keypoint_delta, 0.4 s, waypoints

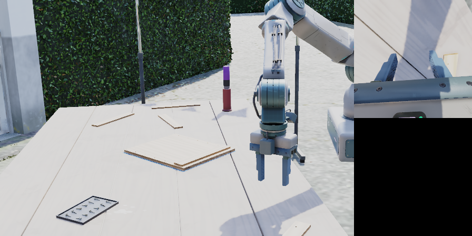R 227 485 1212, 0 100 0, 80 0 -60, 58. Base. Camera 574, -1 25 97, 100 4 0

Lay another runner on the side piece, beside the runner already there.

R532505364499501497503501503
